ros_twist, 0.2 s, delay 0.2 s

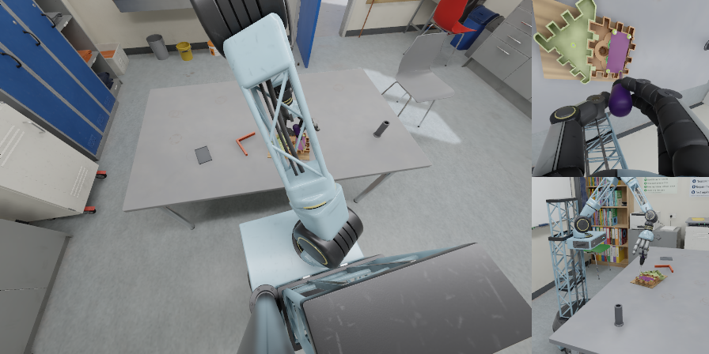R 585 -138 192, -15 -37 -92, -14 -91 39, 27, tips 0 -26 175, 30 10 177, 0 24 177, -30 95 176. Base. Camera 3 186 876, 47 -13 -88, -26 -96 0

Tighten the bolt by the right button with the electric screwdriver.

twist: {linear: {x: 0.001, y: -0.001, z: 0.026}, angular: {x: -0.05, y: 0.04, z: 0.00}}
gripper: {position: 0.012}
thumb: {thumb_x: 0.000, thumb_y: 0.000, thumb_z: 0.000}
index: {index_x: 0.000, index_y: 0.000, index_z: 0.000}
middle: {middle_x: 0.000, middle_y: 0.000, middle_z: 0.000}
ring: {ring_x: 0.000, ring_y: 0.000, ring_z: 0.000}
cmd_vel: {linear: {x: 0.000, y: 0.000}, angular: {z: 0.00}}
